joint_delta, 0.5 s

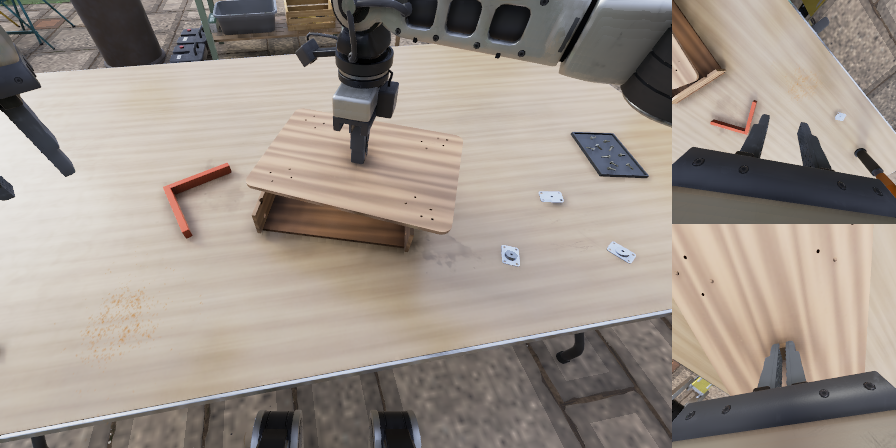R joints 94 14 -93 76 -87 90 -10, 500 -37 131, 1 -2 -100, 95 -32 1, 7. L joints 120 72 -97 123 -70 103 -88, 330 290 243, 0 0 -100, -64 77 0, 40. Torso joints 333. Base. Head 0 52. Camera 115 0 439, 62 0 -79, 0 -100 0

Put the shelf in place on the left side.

R464425486388479472365493 L500501500500500500500500 B500500500 E499500
